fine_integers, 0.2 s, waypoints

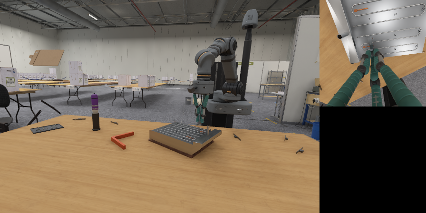R 521 -188 876, 0 1 -100, 6 -100 -1, 10. Base. Camera 1293 -252 1086, -96 -19 -19, -19 98 2
52080,-18794,87622,-31339,-869,-30,988,0,0,0

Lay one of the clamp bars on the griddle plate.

52305,-19336,87125,-31409,8,-122,48,1,1,0
